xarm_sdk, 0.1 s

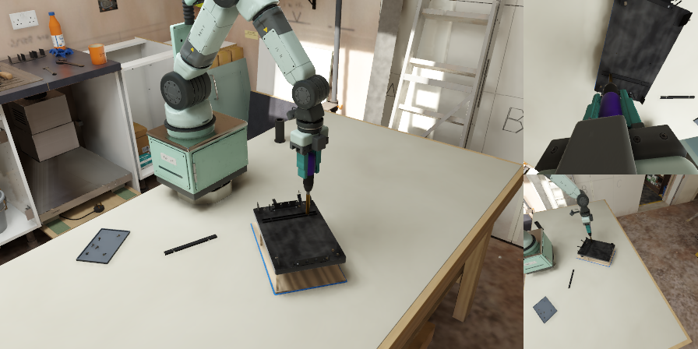R 434 10 223, 0 0 -100, -17 -99 0, 34. Camera 1074 -875 838, -59 64 -50, 75 66 -3
arm.set_servo_cartesian([434.0, 10.1, 223.3, 179.8, 0.2, -9.7])
arm.set_gripper_position(309)

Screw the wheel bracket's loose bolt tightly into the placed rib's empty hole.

arm.set_servo_cartesian([434.5, 9.9, 234.4, 179.8, 0.1, -9.7])
arm.set_gripper_position(218)
